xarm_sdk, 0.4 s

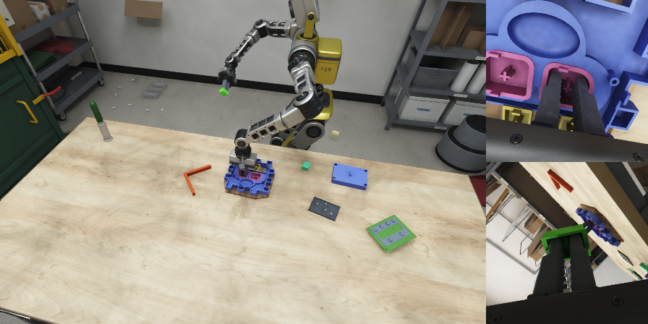R 441 72 153, -4 95 -30, -49 -28 -82, 9. L 234 545 30, -1 0 -100, 100 -8 -1, 14. Base. Camera 50 1399 983, 15 -69 -71, -98 -21 0
right.set_servo_cartesian([440.7, 72.2, 152.5, -110.2, 28.8, -7.7])
right.set_gripper_position(66)
left.set_servo_cartesian([234.3, 545.4, 30.2, -179.6, 0.1, 85.7])
left.set_gripper_position(105)
base.move(0.0, 0.0, 0.0)

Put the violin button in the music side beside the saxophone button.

right.set_servo_cartesian([440.6, 72.4, 152.3, -110.2, 28.8, -7.7])
right.set_gripper_position(0)
left.set_servo_cartesian([235.2, 545.5, 53.7, -179.6, 0.1, 85.7])
base.move(0.2, 0.0, 0.0)
